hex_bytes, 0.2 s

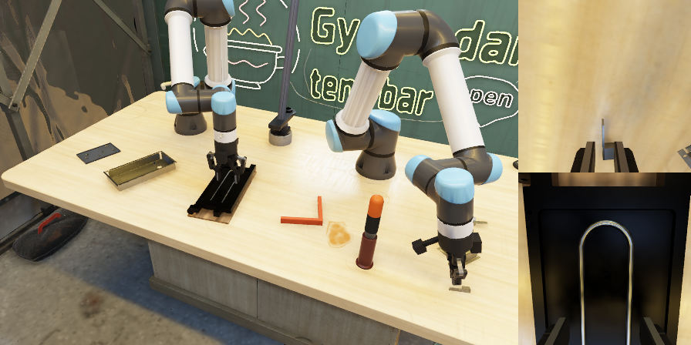R -111 752 1145, 0 100 0, 96 0 -28, 58. L 493 752 696, 25 97 -4, 19 -1 98, 16. Camera 811, 0 54 84, 100 0 0

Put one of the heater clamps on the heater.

80181073C80080080051B8247F78AC800800800CF9
